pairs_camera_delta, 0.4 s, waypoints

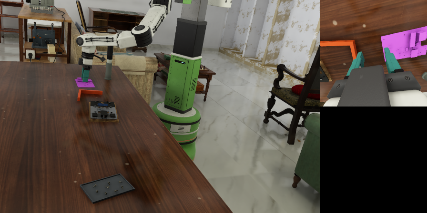R -440 -165 1822, -21 92 33, -32 -38 87, 57. Base. Camera 629, 13 -92 -36

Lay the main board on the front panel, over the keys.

position x=-59 y=-41 z=+115 rotation rx=+2.0 ry=-0.2 rz=-4.8 | base forward=+0 left=+0 turn_left=+0.0
